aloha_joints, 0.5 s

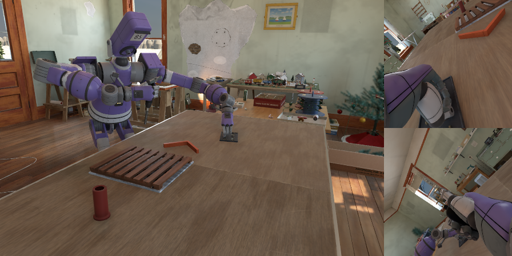R joints 137 48 -117 102 38 32 144, 515 13 1051, -43 90 0, 90 43 0, 0, tips 69 94 79, 21 34 76, 5 31 65, -11 31 66. L joints 83 66 -57 74 104 -48 -45, 580 386 760, 6 -4 -100, -79 61 -7, 0, tips 18 -40 106, 19 -52 108, 7 -44 68, -10 -41 60. Torso joints 318. Base. Camera 1610 -568 1237, -78 56 -29, 57 82 2
[1.456, 1.147, -1.003, 1.300, 1.824, -0.843, -0.791, 0.00, 0.018, -0.040, 0.106, 0.019, -0.052, 0.108, 0.007, -0.044, 0.068, -0.010, -0.041, 0.060, 2.388, 0.830, -2.035, 1.786, 0.659, 0.556, 2.506, 0.00, 0.069, 0.094, 0.079, 0.021, 0.034, 0.076, 0.005, 0.031, 0.065, -0.011, 0.031, 0.066, 0.318, 0.000, 0.000, 0.000]

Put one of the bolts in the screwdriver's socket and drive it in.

[1.462, 1.157, -0.999, 1.313, 1.821, -0.852, -0.780, 0.00, 0.018, -0.045, 0.103, 0.020, -0.047, 0.105, 0.007, -0.045, 0.063, -0.010, -0.042, 0.056, 2.394, 0.830, -2.038, 1.788, 0.655, 0.554, 2.509, 0.00, 0.064, 0.096, 0.079, 0.021, 0.034, 0.071, 0.005, 0.033, 0.061, -0.011, 0.032, 0.061, 0.318, 0.000, 0.000, 0.000]
